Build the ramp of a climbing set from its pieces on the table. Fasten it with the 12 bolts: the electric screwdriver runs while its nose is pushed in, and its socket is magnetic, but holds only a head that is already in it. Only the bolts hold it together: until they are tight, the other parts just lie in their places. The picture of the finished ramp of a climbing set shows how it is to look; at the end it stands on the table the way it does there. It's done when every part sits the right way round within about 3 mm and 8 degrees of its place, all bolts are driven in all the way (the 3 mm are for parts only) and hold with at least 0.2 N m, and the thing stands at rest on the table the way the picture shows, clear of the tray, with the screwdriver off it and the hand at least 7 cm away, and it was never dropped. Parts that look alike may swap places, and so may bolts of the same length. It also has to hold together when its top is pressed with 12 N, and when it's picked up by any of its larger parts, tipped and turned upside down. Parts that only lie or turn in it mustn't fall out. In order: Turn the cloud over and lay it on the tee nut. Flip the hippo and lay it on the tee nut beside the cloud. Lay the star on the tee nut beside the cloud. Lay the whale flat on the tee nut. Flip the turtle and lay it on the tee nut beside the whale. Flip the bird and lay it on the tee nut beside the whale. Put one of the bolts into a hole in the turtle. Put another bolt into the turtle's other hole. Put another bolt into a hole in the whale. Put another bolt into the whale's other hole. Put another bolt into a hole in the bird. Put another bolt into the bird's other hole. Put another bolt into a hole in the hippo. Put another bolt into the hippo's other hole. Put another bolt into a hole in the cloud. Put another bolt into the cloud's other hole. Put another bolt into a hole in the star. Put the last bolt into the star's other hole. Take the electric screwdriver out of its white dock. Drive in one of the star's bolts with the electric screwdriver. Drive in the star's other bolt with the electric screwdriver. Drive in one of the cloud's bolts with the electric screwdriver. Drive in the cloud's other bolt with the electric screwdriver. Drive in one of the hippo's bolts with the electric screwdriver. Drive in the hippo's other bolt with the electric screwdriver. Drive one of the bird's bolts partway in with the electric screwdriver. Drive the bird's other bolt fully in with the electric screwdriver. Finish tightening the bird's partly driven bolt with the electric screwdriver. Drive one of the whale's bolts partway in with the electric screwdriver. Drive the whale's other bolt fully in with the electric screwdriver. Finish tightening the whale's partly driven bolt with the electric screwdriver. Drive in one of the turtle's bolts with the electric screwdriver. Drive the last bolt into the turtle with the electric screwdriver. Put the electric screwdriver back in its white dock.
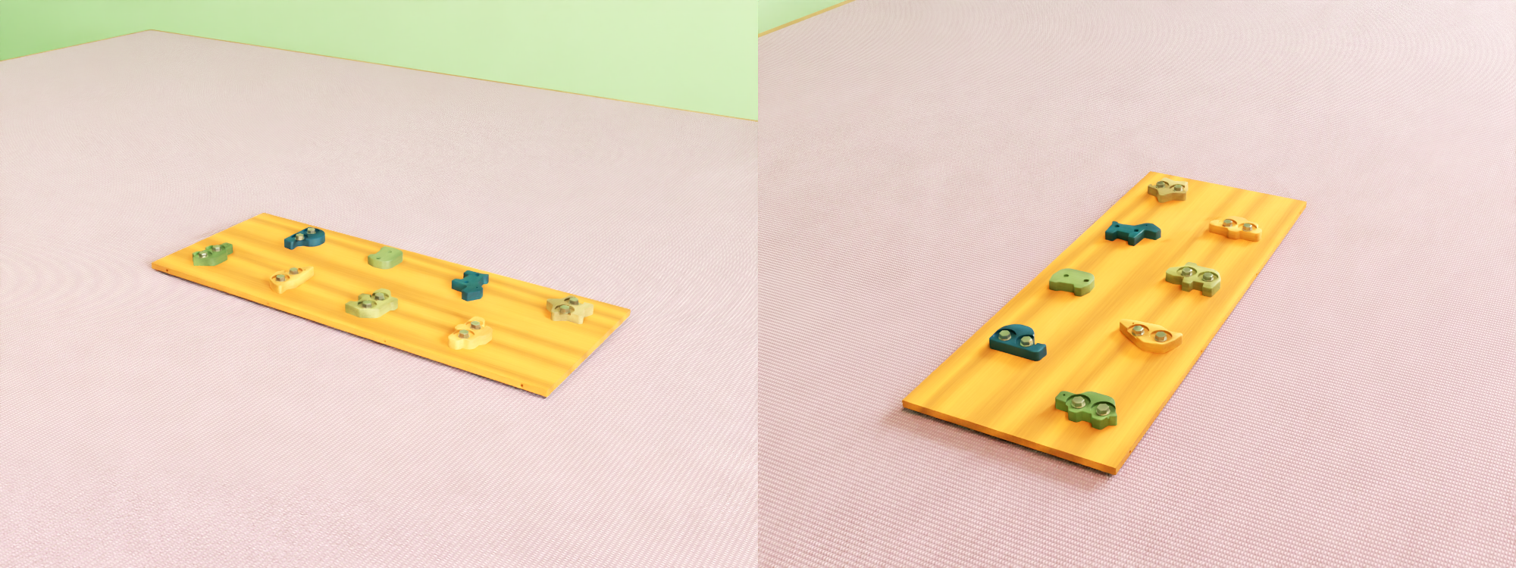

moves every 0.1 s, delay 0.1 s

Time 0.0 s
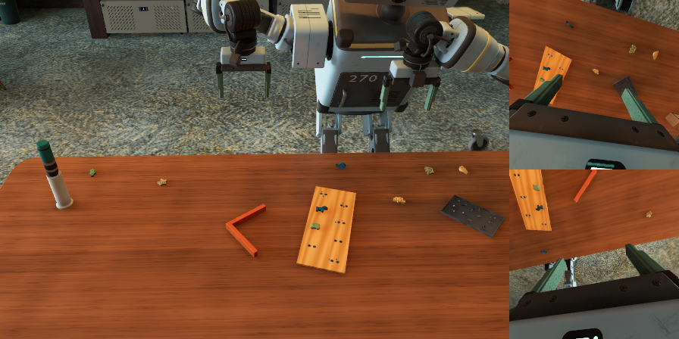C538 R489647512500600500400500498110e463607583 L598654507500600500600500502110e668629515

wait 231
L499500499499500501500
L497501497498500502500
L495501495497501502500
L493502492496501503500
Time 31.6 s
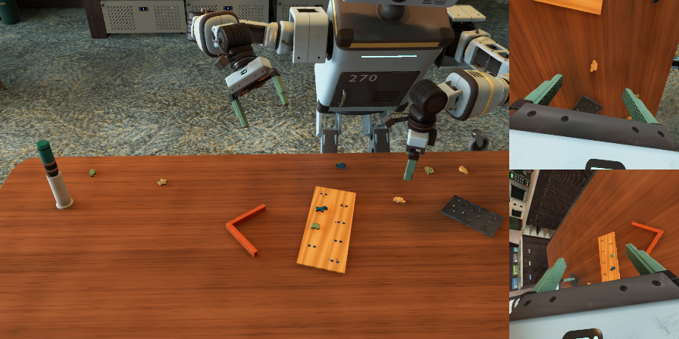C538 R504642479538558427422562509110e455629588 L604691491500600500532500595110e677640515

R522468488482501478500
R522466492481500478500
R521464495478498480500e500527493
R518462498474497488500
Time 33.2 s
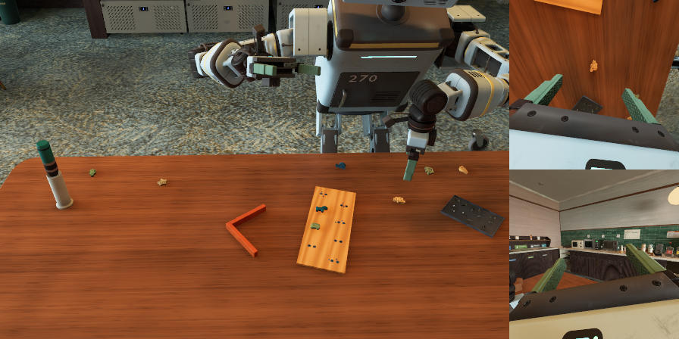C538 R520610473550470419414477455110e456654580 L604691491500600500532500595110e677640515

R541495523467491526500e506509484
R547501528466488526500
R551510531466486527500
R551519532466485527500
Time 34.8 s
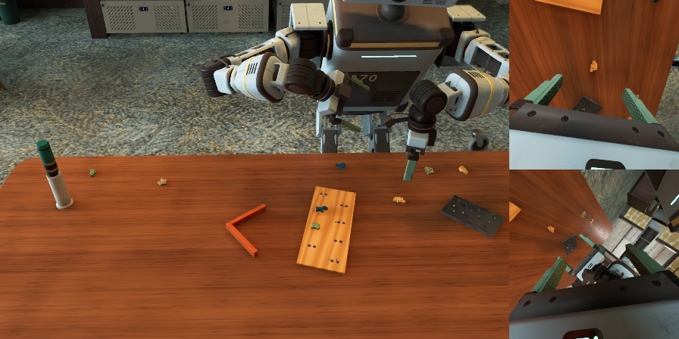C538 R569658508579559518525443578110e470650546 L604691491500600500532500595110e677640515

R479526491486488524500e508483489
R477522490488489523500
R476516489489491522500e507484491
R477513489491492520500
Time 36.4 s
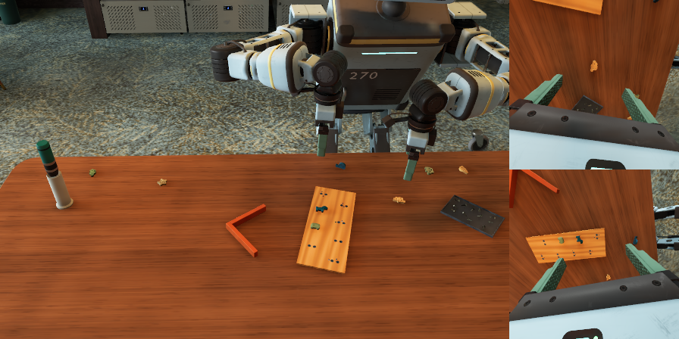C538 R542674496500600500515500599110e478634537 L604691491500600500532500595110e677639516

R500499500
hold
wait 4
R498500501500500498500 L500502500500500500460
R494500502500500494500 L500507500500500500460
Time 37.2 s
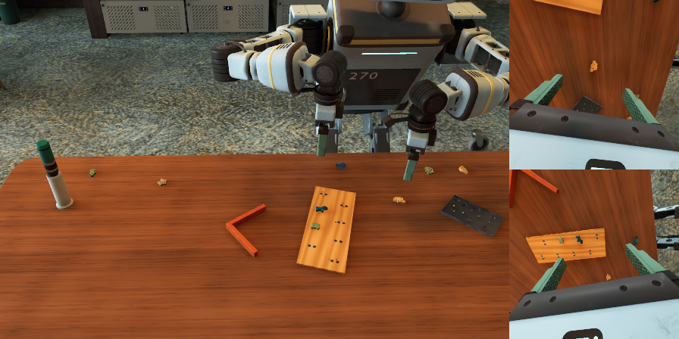C538 R542674496500600500515500599110e478634537 L604691491500600500532500595110e677639516

R489500504500500488500 L500514500500500500460
R483499506500500482500 L499523500500500500473
R480498507500500479500 L499530500
R479498507501500477500 L498533500
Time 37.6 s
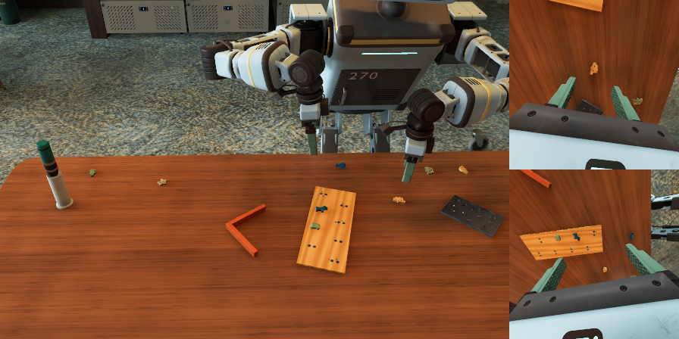C538 R538674498517599500515497599110e470637546 L604697491500600500532500595066e677643516

R481498506501500479500 L499533500
R485498505500500483500 L500532500
R491499503500500489500 L500528500499500500500
R496500501501500495500 L500521500
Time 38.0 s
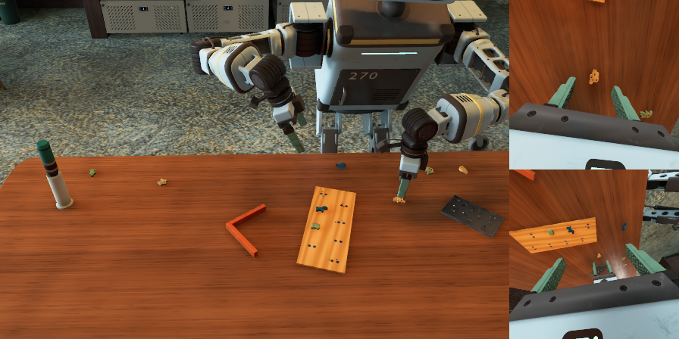C538 R529673501547588500513493599110e461641562 L604713491500600500532500595066e676650516

L500513500
R500500500500500500500
L500501500
hold
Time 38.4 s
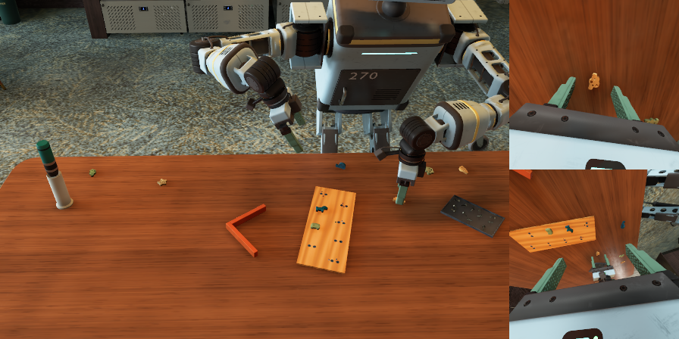C538 R529673501550587500513492599110e460641564 L604718491500600500532500595066e676654516

hold
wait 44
L501503500500500500468
L501507500
L501511499500501500500
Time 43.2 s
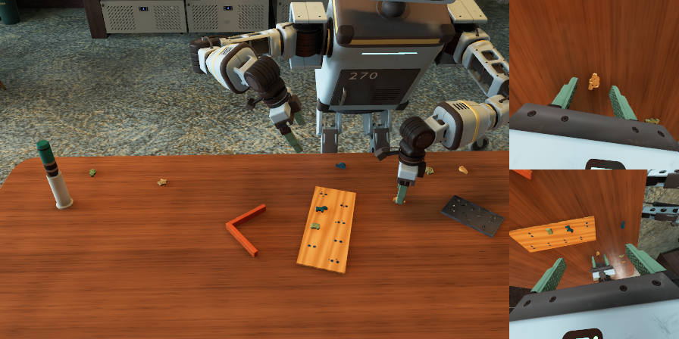C538 R529673501550587500513492599110e460641564 L604719491500600500532500595052e676654516

L501513499500502500500
L501512500
L501507500
L500503500
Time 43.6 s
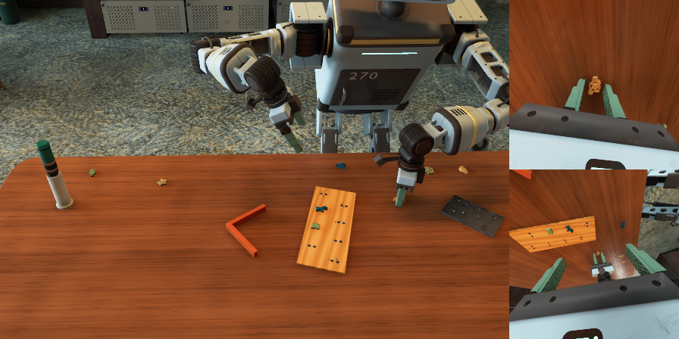C538 R529673501550587500513492599110e460641564 L604724491500600500534500594034e676656517

hold
hold
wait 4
L500501500500500500481
hold
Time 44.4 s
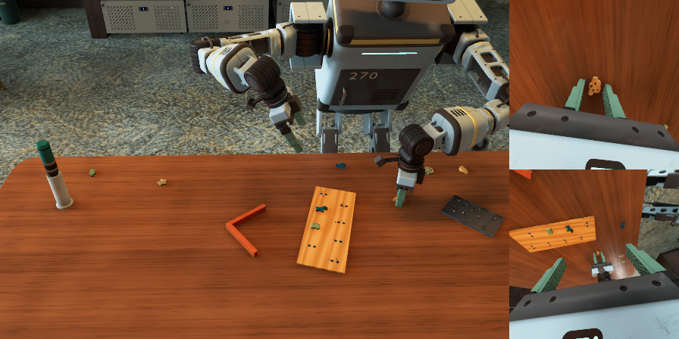C538 R529673501550587500513492599110e460641564 L604724491500600500534500594032e676657517

hold
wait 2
L500501499500500501493
L500501499500500501504
hold
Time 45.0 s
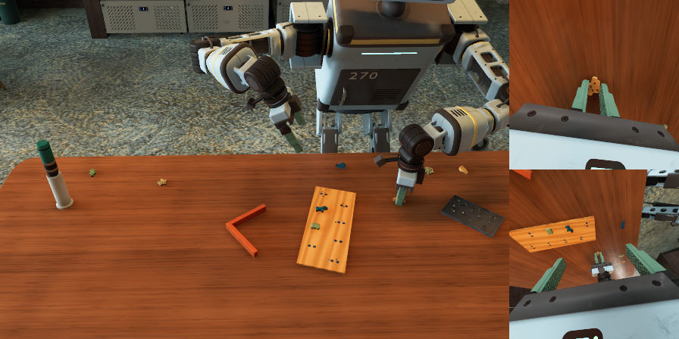C538 R529673501550587500513492599110e460641564 L604724491500600500534500594021e676657517

hold
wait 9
R501500500500500499460 L500500499
R505501500499498497460 L500496499
R511501500498495494460 L500491499
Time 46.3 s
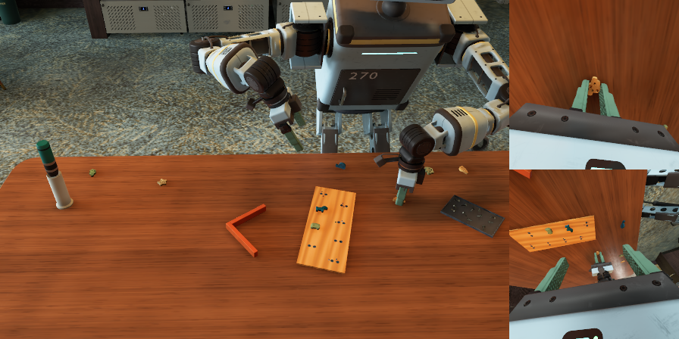C538 R529673501550587500513492599101e460641564 L604724491500600500534500594021e676657517

R521502499495492489470 L500483501500498502500
R530503498492489485500 L500477502500496505500
R536502498490487482500 L501476502500493510500
R538501498488487480500e503509495 L502479502501489515500
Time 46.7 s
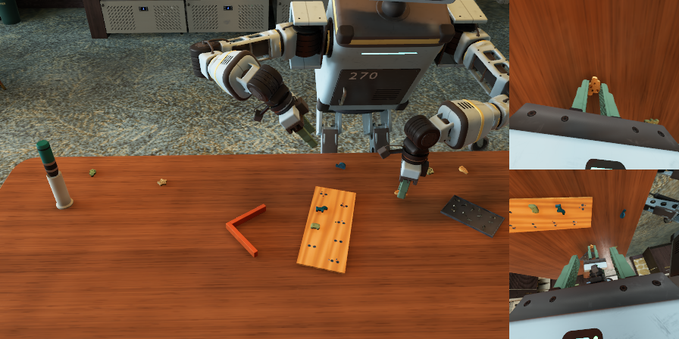C538 R539674500565576501498500600056e460643563 L604716491494600499530502595021e679654517

R537502497487488479500 L502481503503486520500
R537502497486489479500 L501482504504484522500
R537503497486491480500 L501483504505484523500
R538502497485492480500 L501481504506485523500
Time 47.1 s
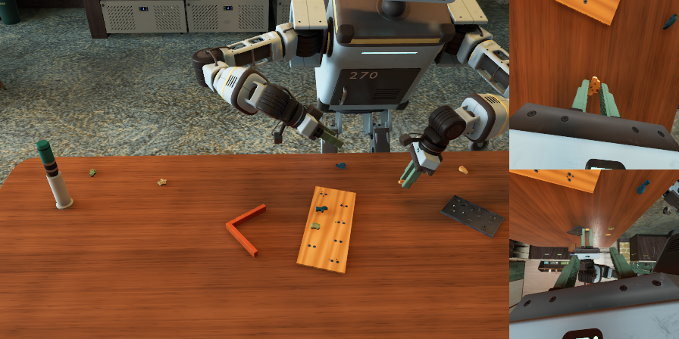C538 R556675499585553501484524596056e462649560 L605708493465594499507503600021e693656522

R538501497484493480500 L502481504507486523500
R538500497483493479500e513527487 L502481503508486523500e530512521
R537500498483495479500 L502481504510487523500
R537501499484496480500 L502480504511488523500
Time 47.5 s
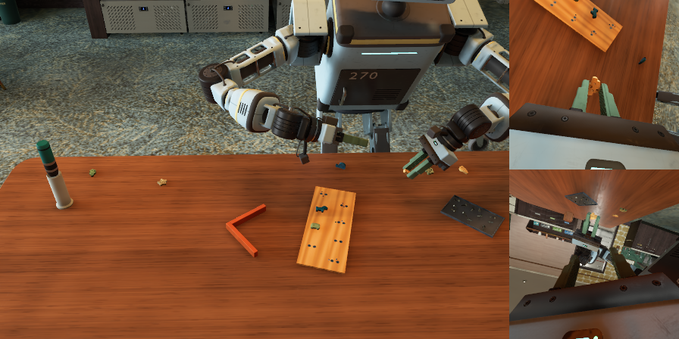C538 R573675498597526502485551585056e467660555 L606699494436576498486491599021e708662531

R536501500485498483500 L502479503512489523500
R535501500488499486500 L503479503513490523500
R533500500492500491500 L503479504513492524500
R530500500496500495500 L504479504514493524500
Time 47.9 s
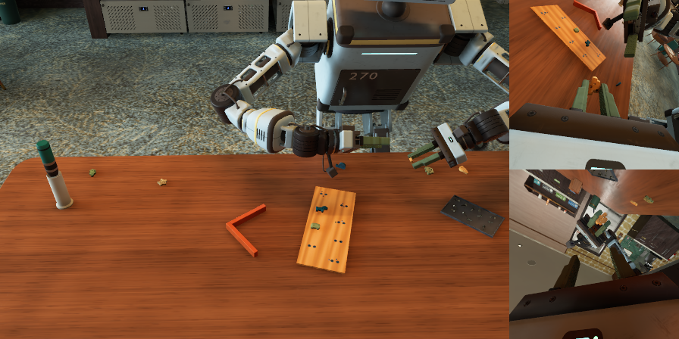C538 R588675497600503502497569572056e476675550 L607690496414551498478466591021e716669540

R522500501 L505478504515494523500
R515500501 L505478504515495523500
R507500501 L502479503514497522500
R502501500 L499482502513498520500
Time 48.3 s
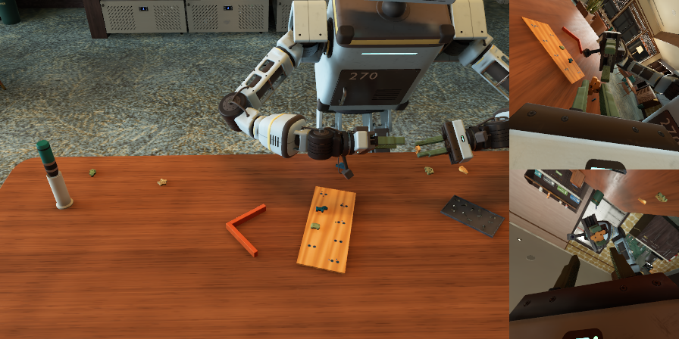C538 R596675497600500502499571571056e483680546 L609681497403523498485443581021e720678549

L491487501509499514500
L484493501505500509500
L483497500503500504500
R500500500 L486499500
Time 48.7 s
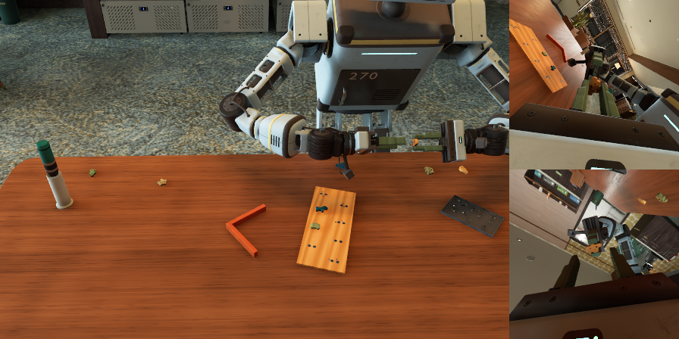C538 R597675497600500502499571571056e483680546 L605675498400500498499429571021e716686552

L492499500
hold
hold
hold
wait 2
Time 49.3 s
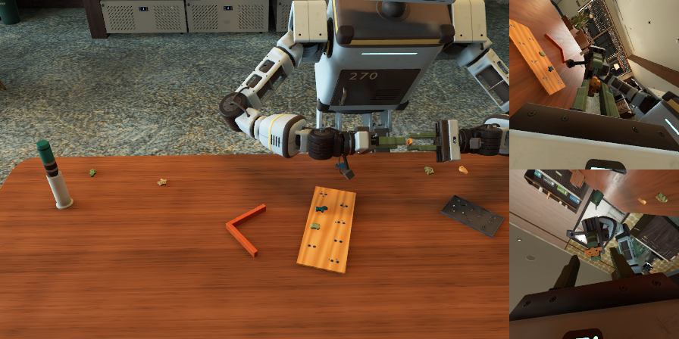C538 R597675497600500502499571571056e483680546 L602675498400500498498429570021e714686550

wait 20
R501500500500500500490
R504500500
R508500500500499500500e505498494
R512500500500498499500
R513499500
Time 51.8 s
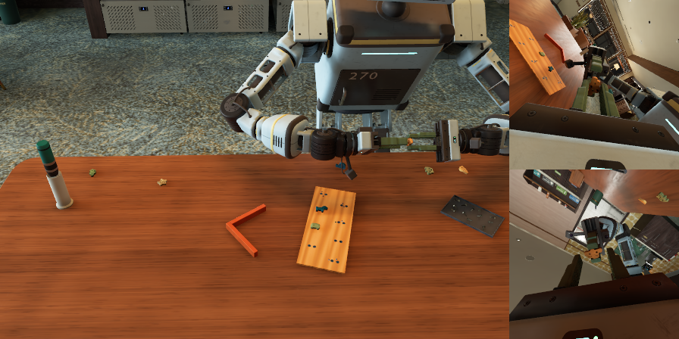C538 R599675497600500503498571571046e484680545 L602675498400500498498429570021e714686550

R510500501500499500500
R506499500
hold
hold
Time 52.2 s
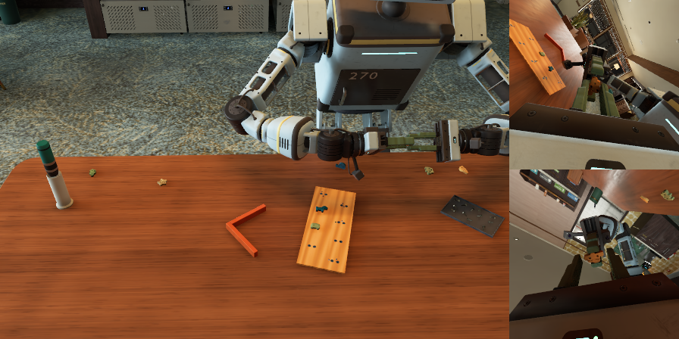C538 R603675497600499504498571571046e487680542 L602675498400500498498429570021e714686550

R500500500500500500483
hold
hold
hold
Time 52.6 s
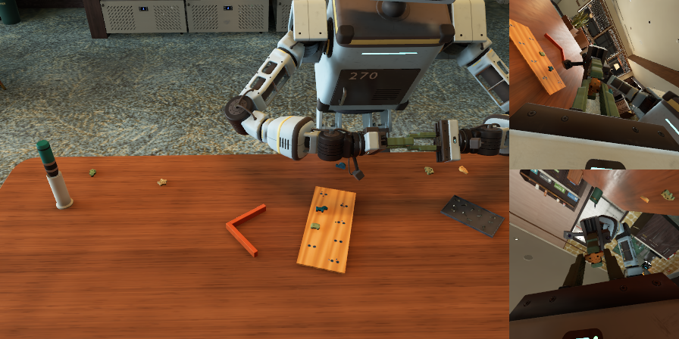C538 R603675497600499504498571571035e487680542 L602675498400500498498429570021e714686550

hold
R500500500500500500493
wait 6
L500500500500500500517
hold
hold
hold
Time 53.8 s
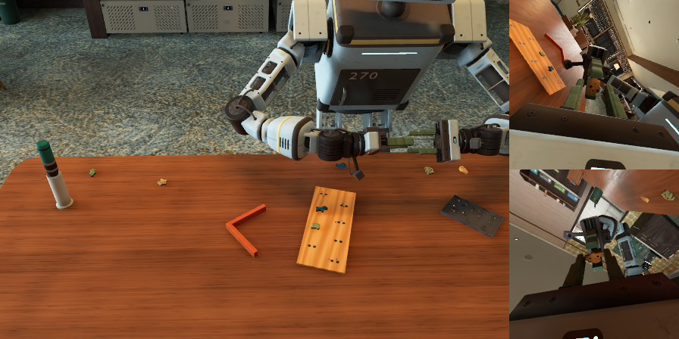C538 R603675497600499504498571571035e487680542 L602675498400500498498429570037e714686550

hold
R499500500
R498500500 L502500500
R493501500500500501500 L507500501
R486503499499500502500 L514500501
R482506498497500507500 L519502502501500498500
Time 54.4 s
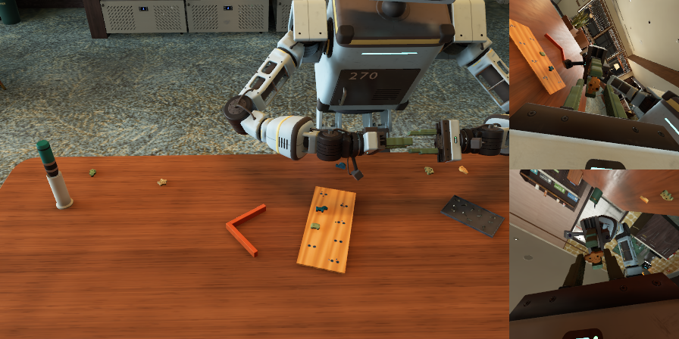C538 R602675497600500504497571571035e486680543 L603675498400501498498429570038e715686551

R480511496496499513500 L522506504503500494528
R480515494494499519500 L521511508506500488500
R481519493492499523500 L517516512508499482500
R482520493492498526500e493462489 L513519514510498478500
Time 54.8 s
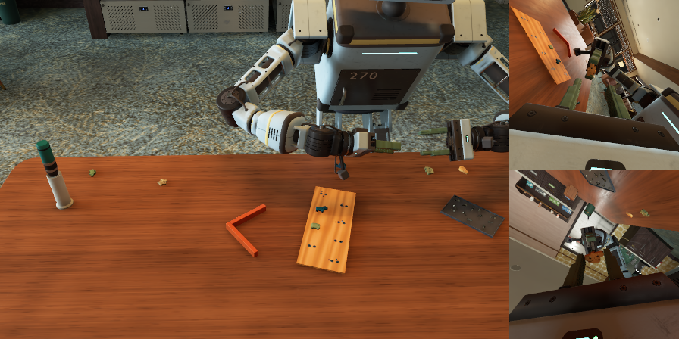C538 R594680496598518504484573566035e480672543 L612678500401510498491426567053e722681554

R482520492492497526500 L512520515511497477500
R481520491492496526500 L512520515511496476500
R480520492493496527500 L513520516511495475500
R479518493493496526500 L513520516511494475500
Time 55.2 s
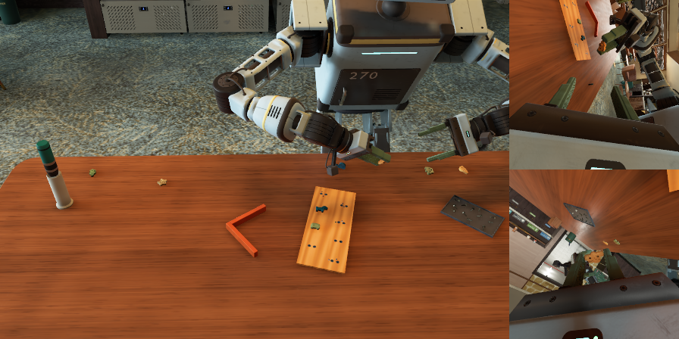C538 R587688493587550504457570557035e479658539 L617685505408539498467424556066e729665553

R479518492493495526500e509476487 L514521515510493476500
R479518492494495526500 L514520515509493476500
R479517492495494527500 L513519516509492475500
R478518492495494527500 L514518515508491475500e490486482
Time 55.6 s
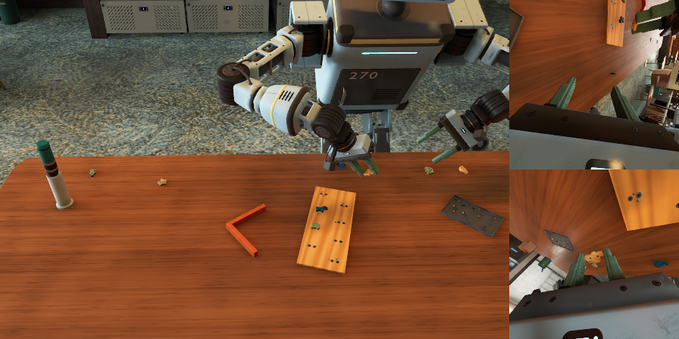C538 R576697489557582502426550546035e482648533 L624695513431573498432437539066e730656550

R478517492496493526500 L516518515507490475500
R479516493497494525500 L516518515506490476500
R480516492497494524500e521487486 L515518516505490476500
R484519494498495519500 L515517515504490476500
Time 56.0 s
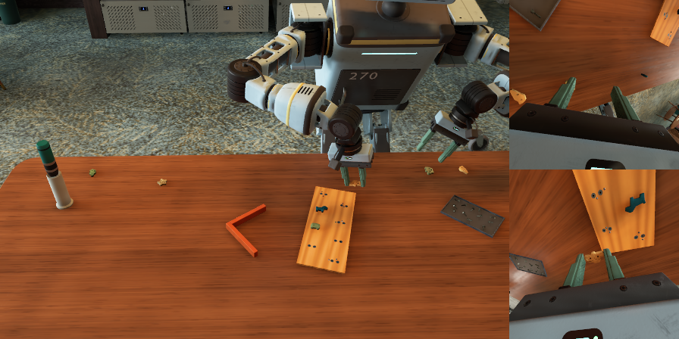C538 R567704486521598501409519536035e490643526 L630703520463593499409464522066e725652542

R489521496499496512500 L515517514503490477500
R494520499500498506500 L512519511501492482500
R499514500 L507521507501495488500e486505489
R501508501 L503519504501497494500
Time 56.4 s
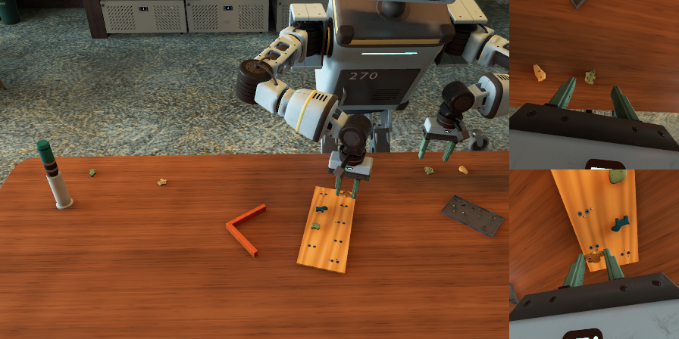C538 R561713484500600500405500531035e496642523 L636711525494600499400494507066e716652534

L501515501500499498500
R500501500500500500500 L500509501
hold
hold
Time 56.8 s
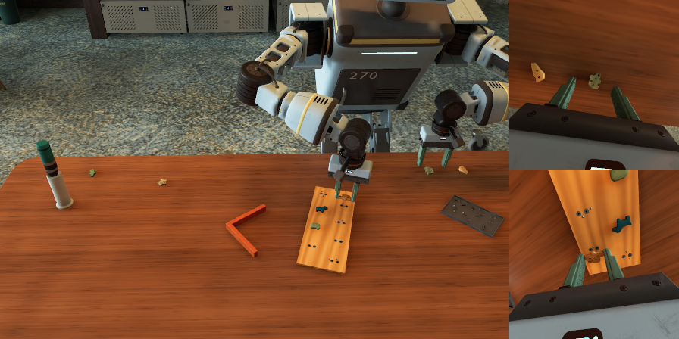C538 R561715484500600500405500531035e497643523 L638718526500600500400500505066e714655533

hold
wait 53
L500501500500500500471
R500503500 L500504500
R499508500 L500509500500499500500
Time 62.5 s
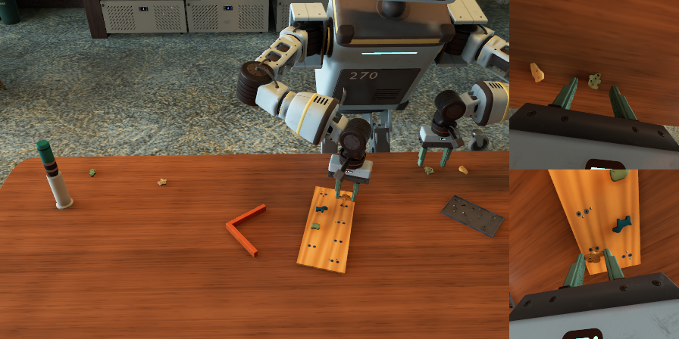C538 R561715484500600500405500531035e497643523 L637718526500600500400500505052e714655533

R499513500 L500513500500498500500
R500514500499499501500 L500514500500498500500
R501512500 L500510500
R500508500 L500505500
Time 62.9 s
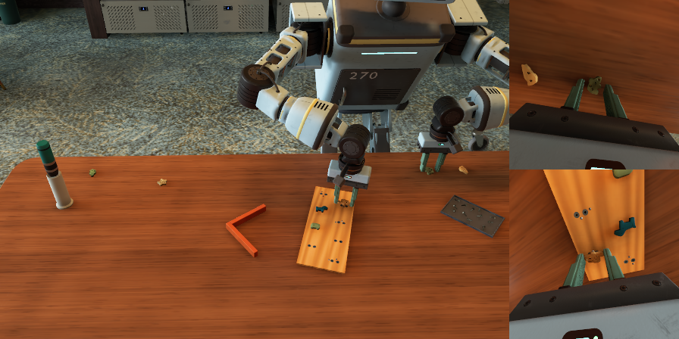C538 R561720484499600499405500530035e497645522 L637723526500600500400500503037e714658534

R500505500 L500502500
hold
hold
hold
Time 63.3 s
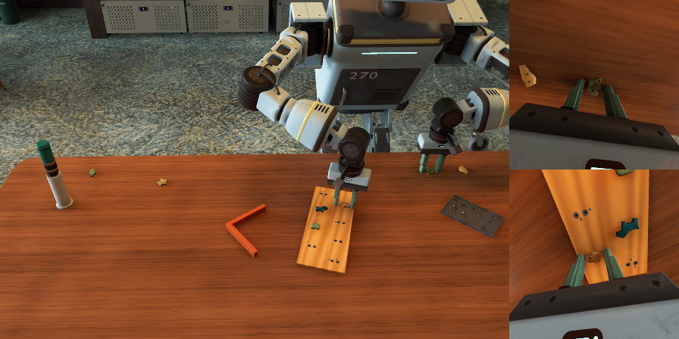C538 R561722484499600499405500530035e498647522 L637724526500600500400500503036e713658534

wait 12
R500501501500500500514 L500501500500500500481
R500501501500500500510
hold
hold
R500500499
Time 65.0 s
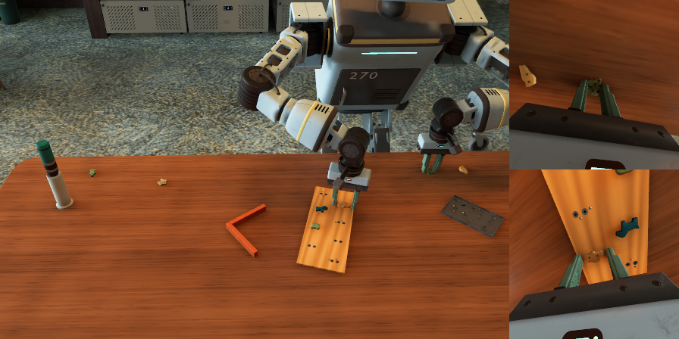C538 R561722484499600499405500530045e498647522 L637724526500600500400500503023e713658534

L500501500500500500493
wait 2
R500498500
R500495500
R500488500
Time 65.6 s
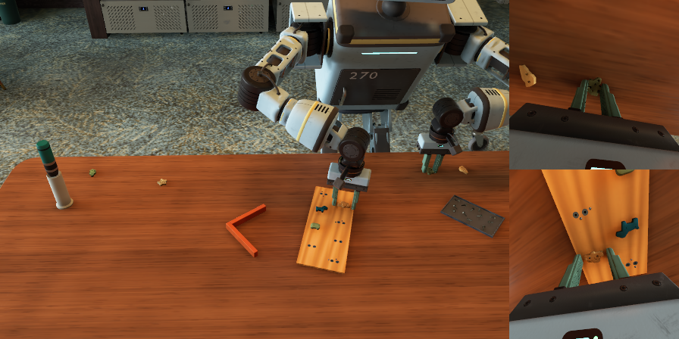C538 R561722484499600499405500530045e498647522 L637724526500600500400500503023e713658534

R500480500
R501477500
R500480499
R500487499
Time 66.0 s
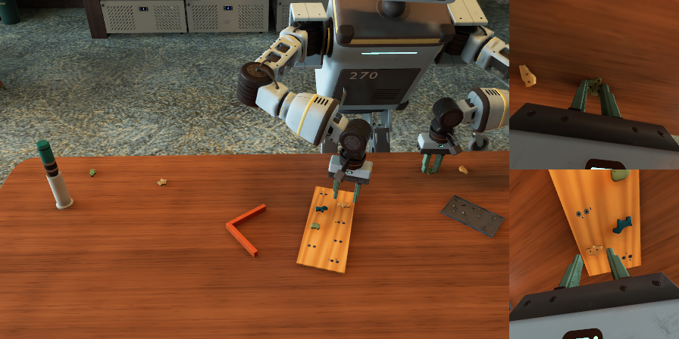C538 R561716484499600499405500530045e497643523 L637724526500600500400500503023e713658534

L500501500500500500504
R500499500
hold
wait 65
R500500500500500500510
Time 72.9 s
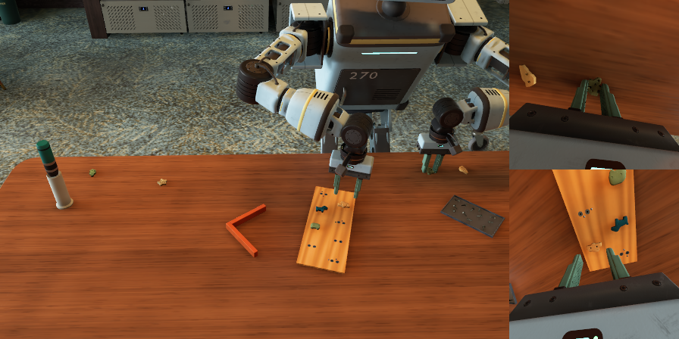C538 R561711484499600499405500530045e496642523 L637724526500600500400500503023e713658534

R501499500501503498500 L500497500
R503497501501506496500 L500492500
R505495502501511492500 L499485499500501501500
R508492504501517488500 L498479498500504503500e504486500
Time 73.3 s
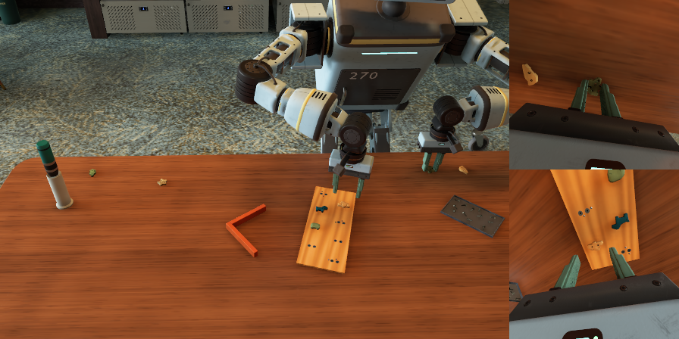C538 R562710484504600500407504536055e496642523 L637722526500600500400500503023e714658534

R509491505503520486500 L495478495499509507500
R510490505505521484500e484502511 L492481492499514511500
R510489504506522484500 L490484491498518514500
R510488505507522484500 L489486490496521516500
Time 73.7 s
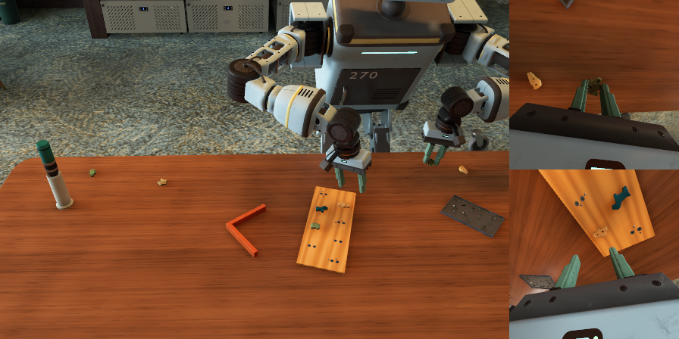C538 R566706486526597500425520563055e489643527 L635713524487599500403488519023e717653535

R510490506508521484500 L489488490494522517500
R509488505509520484500 L489487489493521517500
R510488505511519485500 L489487489492520517500
R510488505513519485500 L488486489490520517500
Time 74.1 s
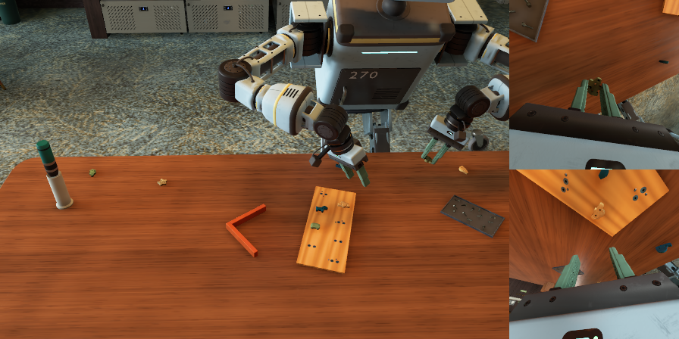C538 R571701489548588500454525585055e483646533 L630707519463593499420468550023e723652541

R510488505514519484500 L488486490489520517500
R509487505514518484500 L489485489487519517500
R508488505515517484500 L489485489486518517500
R509487505516516485500 L489485489486517517500
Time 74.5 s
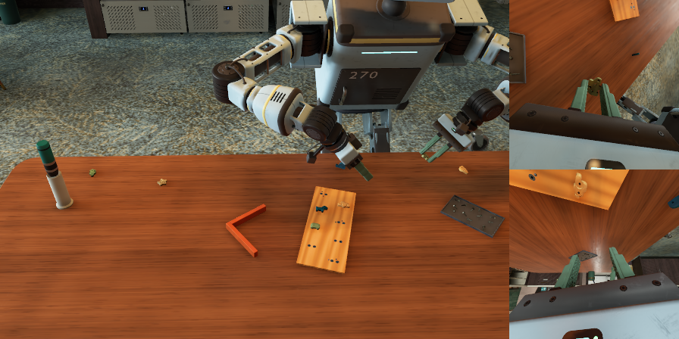C538 R575695491567574501485512598055e478650538 L625701515440580498448462576023e728654547

R509487505517515485500e493506508 L490485489484516517500
R509487504518514484500 L490484490483516517500e504508507
R508487505519512484500 L490484490482515516500
R507486505520511484500 L490483489481513516500
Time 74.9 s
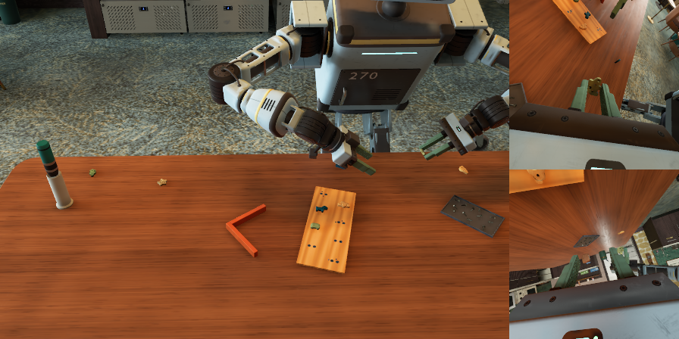C538 R579690493583556501507487599055e475653542 L620694510421562498477473594023e729658550

R507486505520511485500 L490484490480512517500
R508486505520509485500 L491484490480510517500
R508486505522508484500 L491484489479509517500
R507487504522507484500 L491484489478508516500
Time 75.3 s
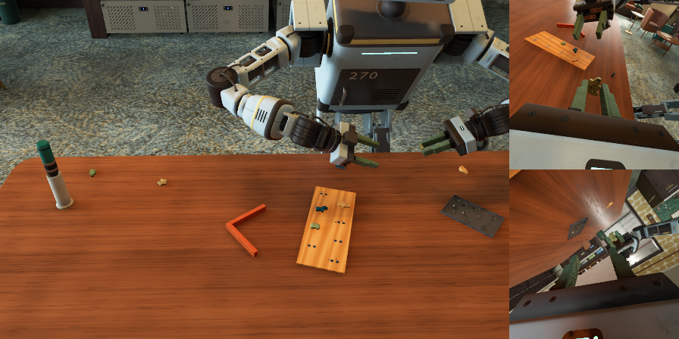C538 R582683495594534502515455588055e473658545 L616687505408540498497499600023e729665552

R507487505522505485500 L491484489478507516500
R507486505522504485500 L491483490478506517500
R510487504520503486500 L491484490478504516500
R514490504518501488500e507512498 L489486491480502514500
